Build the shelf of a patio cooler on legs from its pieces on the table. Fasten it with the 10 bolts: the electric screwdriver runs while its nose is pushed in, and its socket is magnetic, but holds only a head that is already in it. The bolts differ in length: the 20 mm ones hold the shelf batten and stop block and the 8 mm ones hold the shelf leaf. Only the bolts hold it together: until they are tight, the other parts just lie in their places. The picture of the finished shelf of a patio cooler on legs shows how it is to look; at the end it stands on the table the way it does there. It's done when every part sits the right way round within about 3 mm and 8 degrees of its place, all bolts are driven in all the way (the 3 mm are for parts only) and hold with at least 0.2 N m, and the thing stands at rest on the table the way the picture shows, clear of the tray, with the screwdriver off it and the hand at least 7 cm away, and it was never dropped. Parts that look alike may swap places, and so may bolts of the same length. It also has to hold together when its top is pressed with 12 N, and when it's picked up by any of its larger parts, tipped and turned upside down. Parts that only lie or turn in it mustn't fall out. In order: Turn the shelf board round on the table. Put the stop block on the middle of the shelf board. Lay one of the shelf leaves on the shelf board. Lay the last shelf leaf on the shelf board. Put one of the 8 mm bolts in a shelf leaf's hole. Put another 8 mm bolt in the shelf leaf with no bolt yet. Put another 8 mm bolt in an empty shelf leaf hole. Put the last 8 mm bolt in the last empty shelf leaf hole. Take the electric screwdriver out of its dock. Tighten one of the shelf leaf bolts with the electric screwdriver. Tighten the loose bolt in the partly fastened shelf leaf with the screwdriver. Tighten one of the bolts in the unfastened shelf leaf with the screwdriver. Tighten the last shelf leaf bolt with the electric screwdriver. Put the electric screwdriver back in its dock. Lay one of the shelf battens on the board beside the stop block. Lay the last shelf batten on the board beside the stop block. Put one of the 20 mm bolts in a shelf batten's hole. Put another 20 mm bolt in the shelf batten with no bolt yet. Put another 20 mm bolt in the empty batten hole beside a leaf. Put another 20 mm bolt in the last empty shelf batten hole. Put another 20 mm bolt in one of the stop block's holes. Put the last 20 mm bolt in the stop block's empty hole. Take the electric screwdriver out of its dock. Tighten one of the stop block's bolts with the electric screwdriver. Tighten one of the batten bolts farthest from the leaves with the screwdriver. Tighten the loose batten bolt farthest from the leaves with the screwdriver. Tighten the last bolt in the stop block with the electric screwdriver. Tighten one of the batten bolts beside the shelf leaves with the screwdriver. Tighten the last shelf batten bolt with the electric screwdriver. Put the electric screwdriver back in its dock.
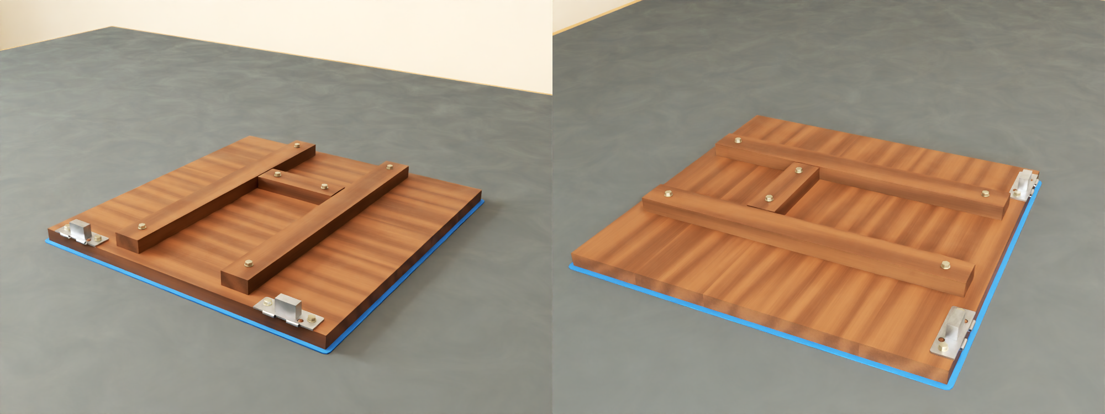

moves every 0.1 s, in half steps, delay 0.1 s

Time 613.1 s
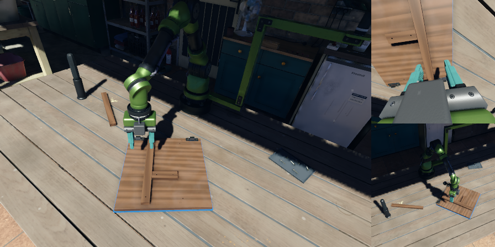C539 R473626375500600500401499488054e503530435

R445476570500490500500
R445480572500492500500
R443486574502492500500
R444488576502492500500
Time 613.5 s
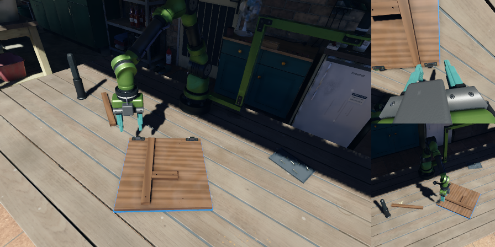C539 R459620392500600500402500480054e501525445

R444492576500492500500
R444494576500492500500
R444498578502492500500
R444498578502492500500
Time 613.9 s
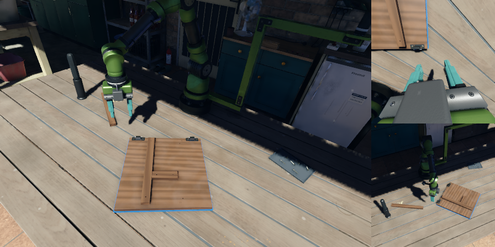C539 R447619409500600500403500474054e499523452

R446498578500490500500
R448498579500490500500
R448498579500492502500
R448500579500492502500
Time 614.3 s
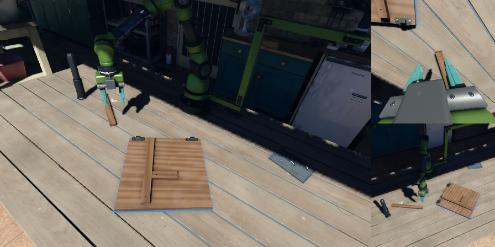C539 R435618426500600500405500467054e495523458

R448504578502492500500
R448506576502492500500
R449512573500492500500
R454518568500492500500
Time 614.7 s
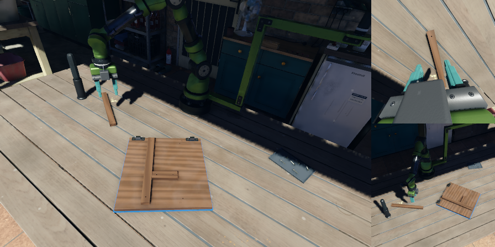C539 R425619441500600500407500462054e490524462

R464524556500494500500
R474526542500494502500
R484522523
R494516509
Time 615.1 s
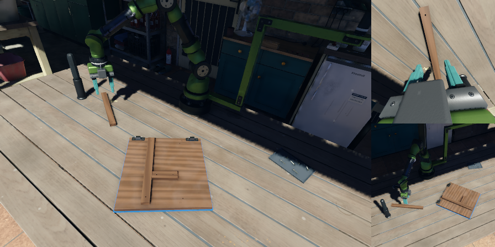C539 R417625455500600500410500457054e484527464

R498508502
hold
hold
hold
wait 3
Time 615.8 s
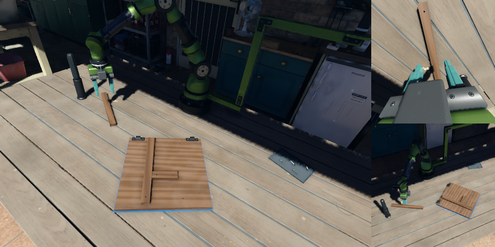C539 R416626455499600500410500457054e482528465

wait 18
R500502500500500500484
R500510500
R500520500
R502534500
R502546502
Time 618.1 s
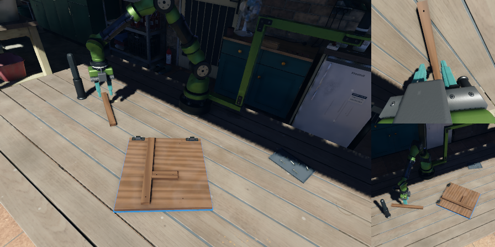C539 R416629455499600500410500457038e481529464

R500550500e477518488
R500548500
R500544498
R500540498
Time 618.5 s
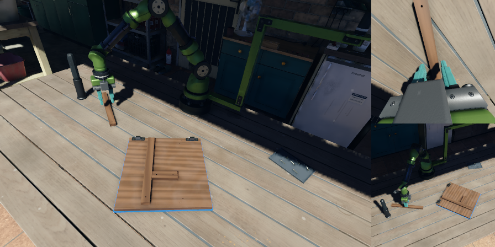C539 R416640455500600500410500457038e477532463

R500534500
R500524500
R500516500
R500508500
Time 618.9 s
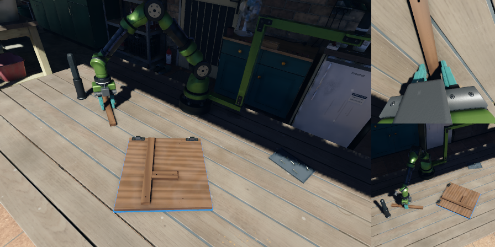C539 R416646455500600500410500457038e473535462

R500504500
hold
hold
R500500500500500500462
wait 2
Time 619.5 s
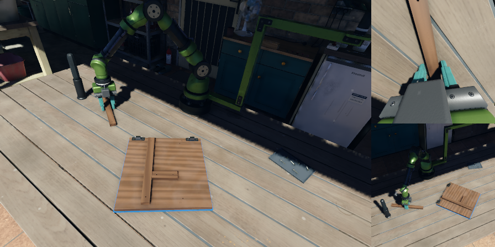C539 R416647455499600500410500457038e472536462

hold
hold
hold
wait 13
R500496500
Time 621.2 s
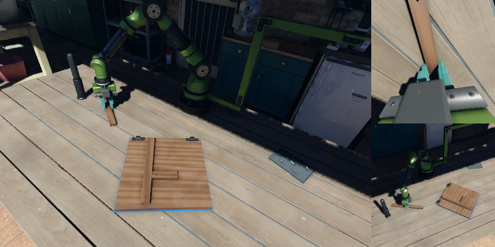C539 R416647455499600500410500457025e472536462

R500490498
R503482493
R507472484500502500500
R514464469500504500500
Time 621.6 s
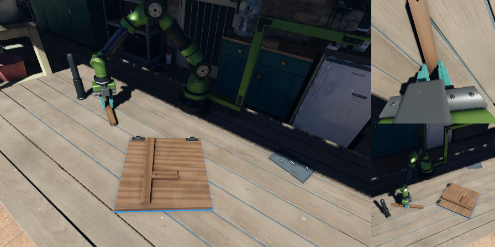C539 R417645455499600500410500457025e474535462

R525462450500506500500
R532466437500506500500
R539476429500506498500
R543482426500508498500
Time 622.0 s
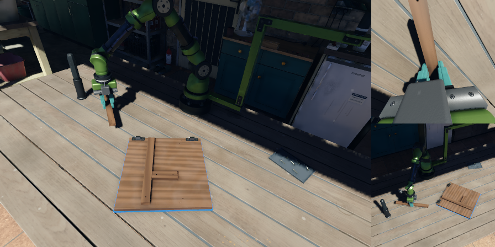C539 R421638445499600500408499461025e480531458

R548486425500508500500
R552486424500506500500
R552488424500506500500
R555490428500508500500
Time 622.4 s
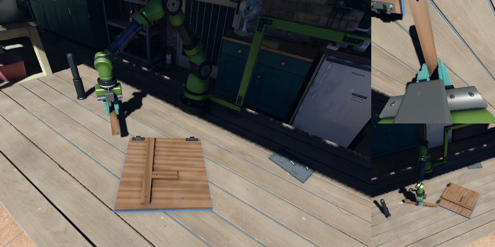C539 R433634426500600501406500466025e487528453

R557492430500508500500
R559494429500506500500
R564496430498506500500
R568498434498508500500
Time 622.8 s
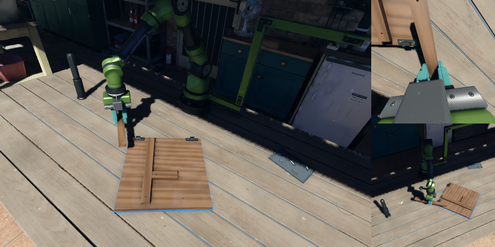C539 R446632410499600501404500472025e494527448

R571500435500508500500
R569500437500506498500
R570500441500506498500
R573500445500508500500
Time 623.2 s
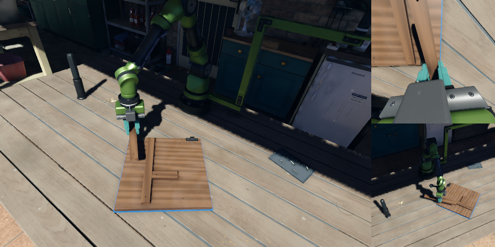C539 R461632396500600500403500477025e500527444

R575500446500508500500
R575500448500506500500
R576500452500506500500e535504479
R575500455500508500500
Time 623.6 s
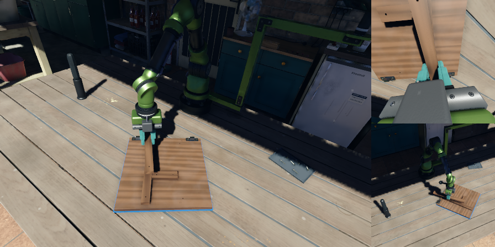C539 R478632384499600501402500482025e506527439

R575504455498508500500
R577508456498506498500
R577512458500506498500
R573516465500506500500
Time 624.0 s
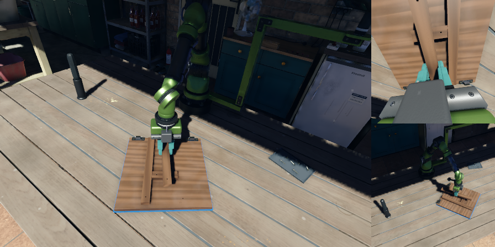C539 R495633375500600500401500488025e512528434

R562520473500506500500
R545522481
R524518489500502500500
R511512494
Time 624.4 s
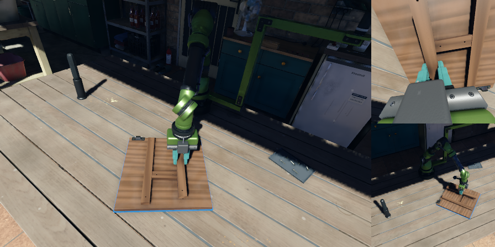C539 R506637370500600501400500492025e517531429

hold
hold
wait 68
R500502500
R500508500500502500500
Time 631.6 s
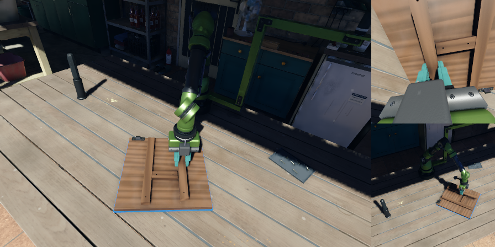C539 R507639369500600501400500492025e518532428

R500514502
R500520502
R500520500498500500500
R500514500
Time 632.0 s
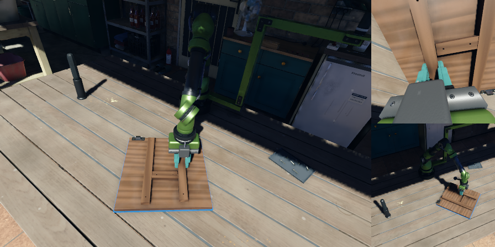C539 R507642369500600501400500493025e517533426

R500508500
R500506500
R500504500
hold
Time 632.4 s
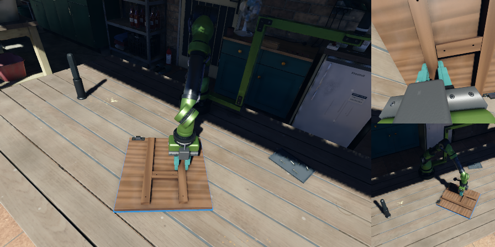C539 R507644369499600500400500493025e517534425

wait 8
R500500500500500500514
R500500500500500500510
hold
hold
hold
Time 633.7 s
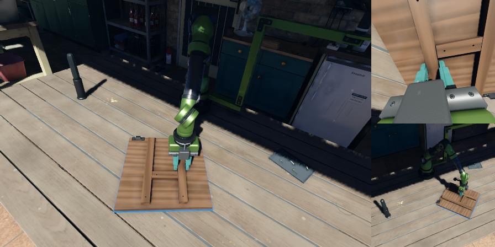C539 R507644369499600500400500493031e517534425

R500500500
R500498500
R500494502
R500486502500500500509
R500476500
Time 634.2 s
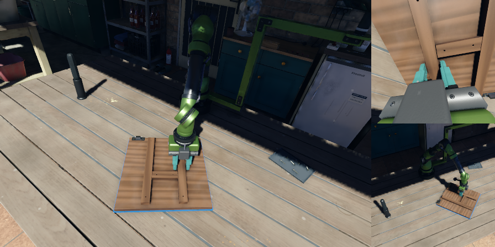C539 R507644369499600500400499493035e517534426

R500470498
R500474498
R500482498
hold
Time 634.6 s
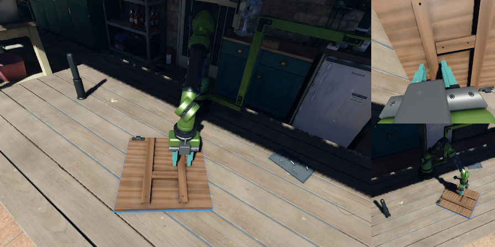C539 R507639369499600500400500493039e518532429

hold
hold
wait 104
R502496502
R505490503502502500476
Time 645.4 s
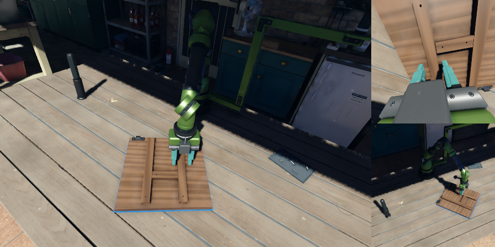C539 R507637369500600500400500493044e518531429

R515482503504504499500
R528476507508508500500
R545474510515512501500
R562476512518516500500
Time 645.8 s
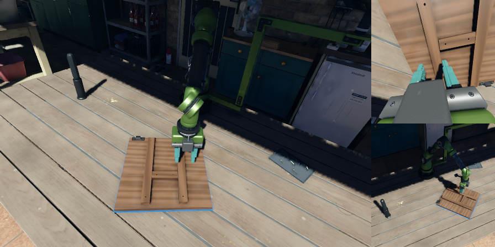C539 R511634370500600503400500496040e519530430

R576482514520518500500
R583486516522518498500
R587492517522518498500
R589494519522518498500
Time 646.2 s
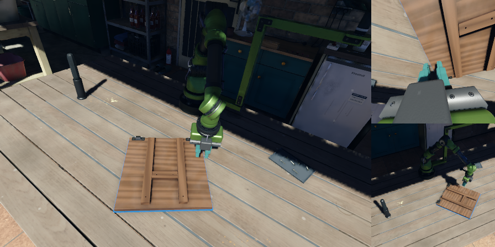C539 R526629373502598518400500509020e526532428

R589496519522518496500
R589498519522518496500
R591498519521518494500
R594496520521520494500
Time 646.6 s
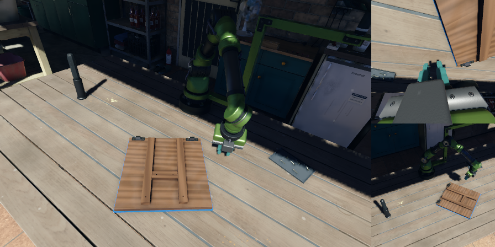C539 R546628377507594534403500522020e532536424

R594498520521520494500
R594500522521520492500
R592504521520520490500
R592504521520518490500
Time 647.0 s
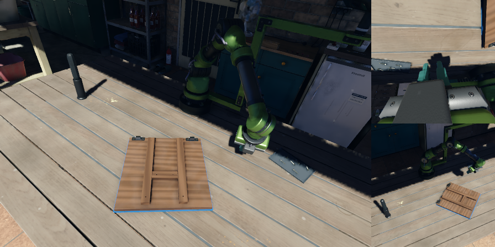C539 R567628381518587547407500537020e538541420

R591508519520518490500
R593510516518520490500
R591512519518520488500
R592514523520520486500
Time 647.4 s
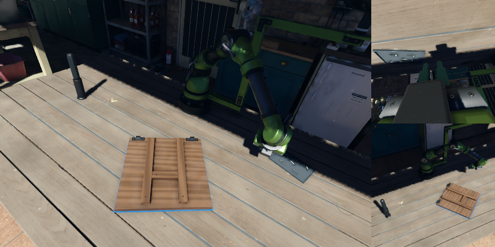C539 R587629385531577556413499550020e543547416

R589520519520520486500e513534481
R585524516518520486500
R570526513516518487500
R553528512512516489500
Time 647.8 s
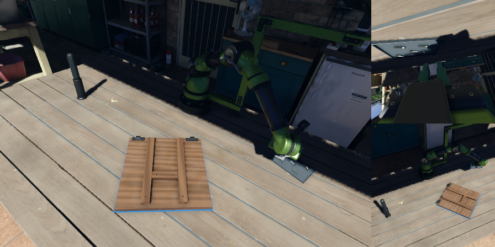C539 R607633389547564561421499562020e547555412

R532524508507510493500e495522487
R515518503503506495500
R504510499
hold
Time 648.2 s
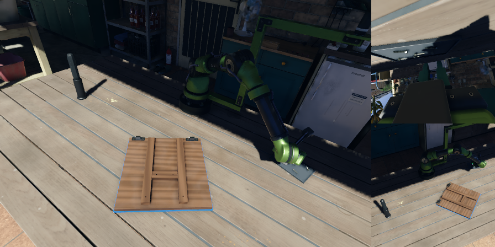C539 R615638391555557561426499568020e547561409

hold
hold
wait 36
R500504500500500500492
R498508502
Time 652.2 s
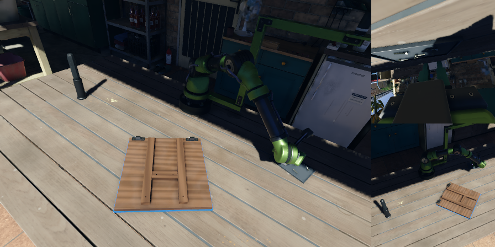C539 R615639391556557560427500568020e547561409

R496512503
R497518505500498498500
R497520505
R498516502
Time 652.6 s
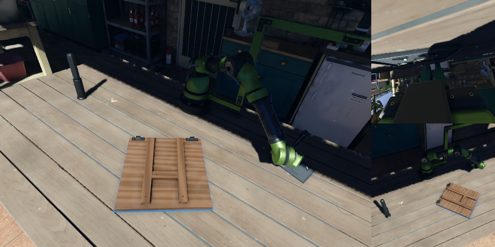C539 R615641392556557561426500568012e547562408

R500512498
R502508498
hold
R500502502
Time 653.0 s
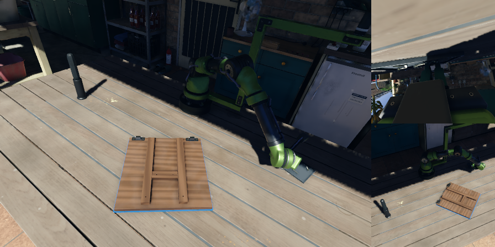C539 R614644392556557561426500567012e548564408

R500502502500500500488
hold
hold
hold
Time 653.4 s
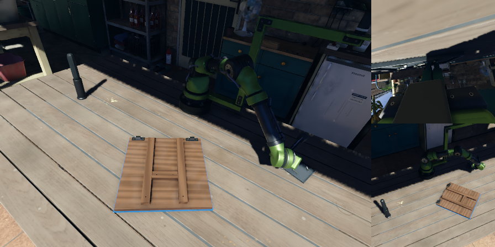C539 R615644392556557561426500567007e548564408

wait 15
R498498500
R498492500498500502500
R493480495497500505500
R484466489491502508500
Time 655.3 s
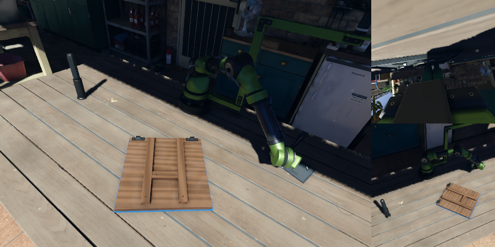C539 R614643392555558560426500567006e548563408

R470458481486504511500
R450458475481504518500
R434464466478504521500
R425470460476504523500
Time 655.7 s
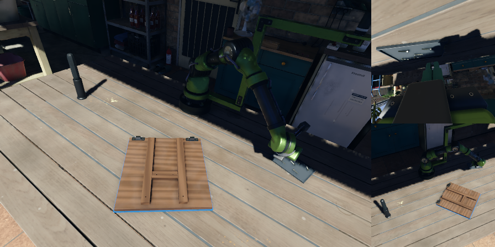C539 R607635388551568553428500569006e545552413

R418476455476506525500
R414482456476506525500
R410486457476504525500
R409488453476504525500
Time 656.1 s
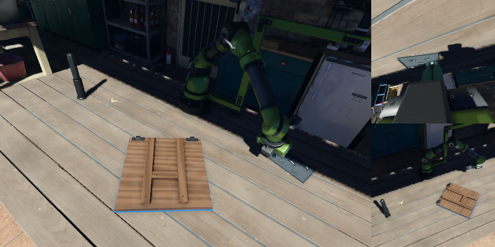C539 R587630378538586535431501573006e541542420

R409488453476506525500
R410490455476506525500
R410492455476504525500
R410496455477504527500
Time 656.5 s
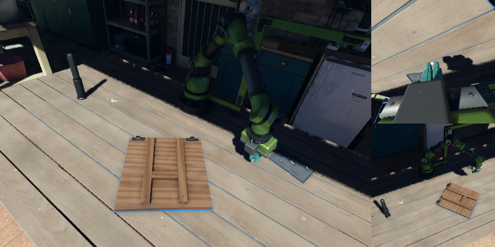C539 R567627368521596517434501575006e539537425

R407498453477506527500
R407500451477506527500
R409502451477506527500
R413506452477506527500
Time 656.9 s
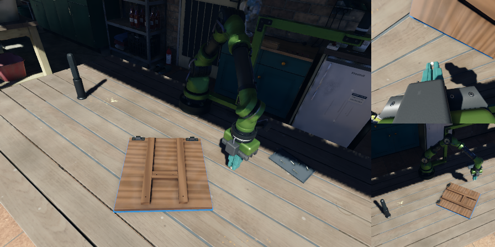C539 R546627358502600500437501578006e537535427

R413508452477506527500
R413506454479504529500
R414508456479504529500
R418514455479506527500e501514484
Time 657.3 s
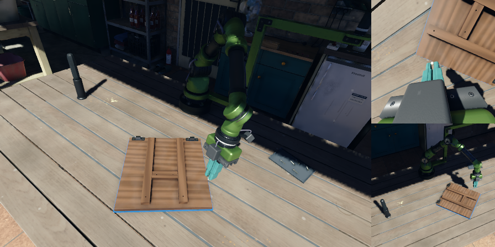C539 R529628349483598486440501580006e538536426

R429520463480506524500
R446524472485504519500
R466524482491502514500
R482518491493500507500e504510491
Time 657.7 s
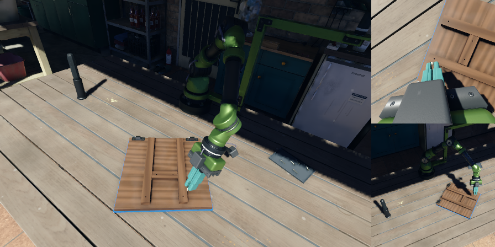C539 R514632341466590474443502582006e540540422

R494512499496500503500
R498504500
hold
hold
hold
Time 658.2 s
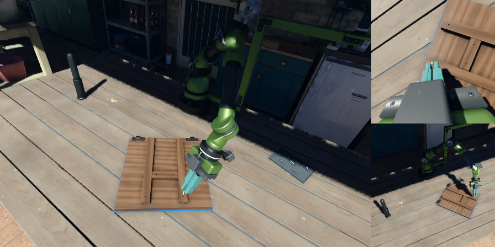C539 R511635340462588472443502582006e541541420

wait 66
R500504500
R502508500
R502512500
R502514500
